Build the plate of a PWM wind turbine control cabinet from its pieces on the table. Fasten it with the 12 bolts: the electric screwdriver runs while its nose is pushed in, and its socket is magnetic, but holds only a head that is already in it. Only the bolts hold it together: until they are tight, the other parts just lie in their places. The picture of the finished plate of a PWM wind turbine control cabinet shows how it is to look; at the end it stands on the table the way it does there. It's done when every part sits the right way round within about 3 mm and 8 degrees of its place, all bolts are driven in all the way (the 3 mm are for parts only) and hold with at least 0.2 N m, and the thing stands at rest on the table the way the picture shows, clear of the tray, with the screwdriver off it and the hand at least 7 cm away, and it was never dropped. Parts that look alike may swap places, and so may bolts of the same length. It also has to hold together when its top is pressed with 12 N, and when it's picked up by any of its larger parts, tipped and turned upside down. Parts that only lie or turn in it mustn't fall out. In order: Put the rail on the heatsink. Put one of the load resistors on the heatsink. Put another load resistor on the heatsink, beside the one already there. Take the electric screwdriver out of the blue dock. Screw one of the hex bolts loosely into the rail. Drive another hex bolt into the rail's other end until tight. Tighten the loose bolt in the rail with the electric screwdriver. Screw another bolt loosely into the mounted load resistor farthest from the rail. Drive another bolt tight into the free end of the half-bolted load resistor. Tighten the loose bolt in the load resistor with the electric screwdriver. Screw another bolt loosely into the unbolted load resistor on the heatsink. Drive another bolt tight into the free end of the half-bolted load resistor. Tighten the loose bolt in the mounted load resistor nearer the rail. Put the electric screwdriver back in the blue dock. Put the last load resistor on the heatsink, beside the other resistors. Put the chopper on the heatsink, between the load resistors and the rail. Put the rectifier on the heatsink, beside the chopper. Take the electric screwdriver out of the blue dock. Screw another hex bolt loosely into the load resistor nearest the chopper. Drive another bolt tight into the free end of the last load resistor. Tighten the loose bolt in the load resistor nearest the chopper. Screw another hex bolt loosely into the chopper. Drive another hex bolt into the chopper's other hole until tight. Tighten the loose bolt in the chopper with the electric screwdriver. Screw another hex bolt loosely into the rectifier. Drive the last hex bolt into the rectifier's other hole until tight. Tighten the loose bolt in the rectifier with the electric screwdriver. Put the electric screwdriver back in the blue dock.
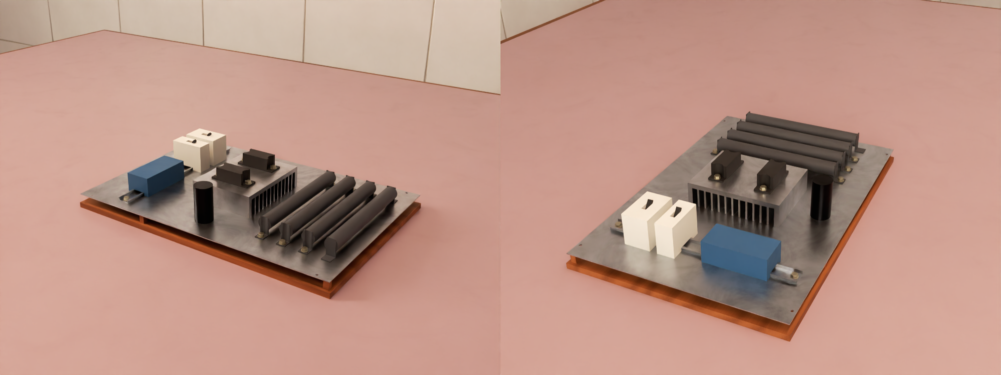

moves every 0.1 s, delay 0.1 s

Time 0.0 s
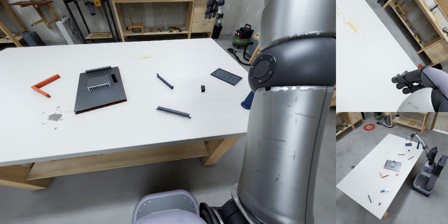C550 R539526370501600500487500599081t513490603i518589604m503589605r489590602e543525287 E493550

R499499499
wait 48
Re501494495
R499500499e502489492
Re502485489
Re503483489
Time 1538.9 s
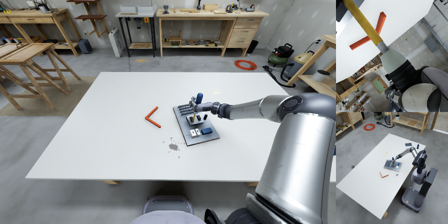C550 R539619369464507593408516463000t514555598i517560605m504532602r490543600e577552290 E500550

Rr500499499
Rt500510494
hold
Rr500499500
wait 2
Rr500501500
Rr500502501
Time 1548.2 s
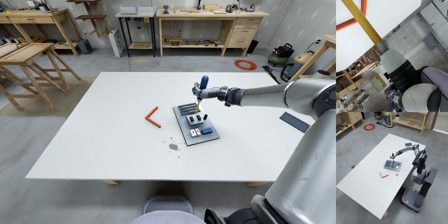C550 R539594368464507593408516463000t514555598i517560605m504532602r490544601e575536280 E500550

B501492500
B502484500
Rt501510494 B503475500
B503467500
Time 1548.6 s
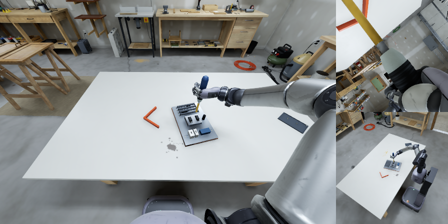C550 R540594368464507593408516463000t514555598i518560604m504532602r490544601e575537280 E500550

B504460500
B505454500
B506448500
B506442500
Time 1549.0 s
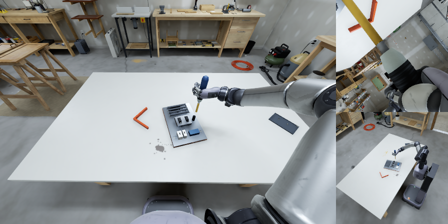C550 R539594368464507593408516463000t514555598i518560604m504532602r490544601e573537280 E500550

B506438500
B507434500
B507432500
B507431500
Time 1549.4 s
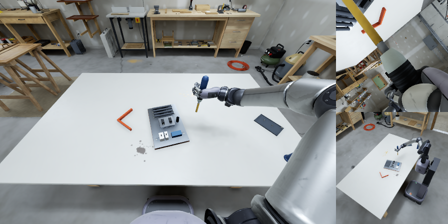C550 R539594368464507593408516463000t514555598i518560604m504532602r490544601e572537280 E500550

B508430500
B508430500
B507432500
B507434500
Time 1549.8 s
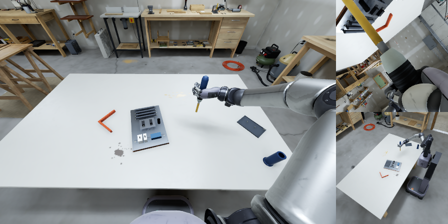C550 R539594368464507593408516463000t514555598i518560604m504532602r490544601e572536280 E500550

B507437500
R498498499 B506442500
B505447500
B505452500
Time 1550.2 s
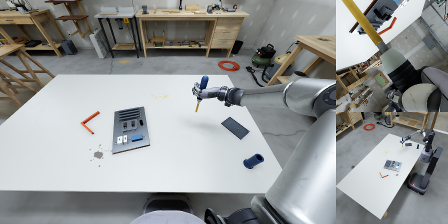C550 R539594368464507593408516463000t514555598i518560604m504532602r490544601e572536280 E500550

B504459500
B503466500
B503474500
B502482500
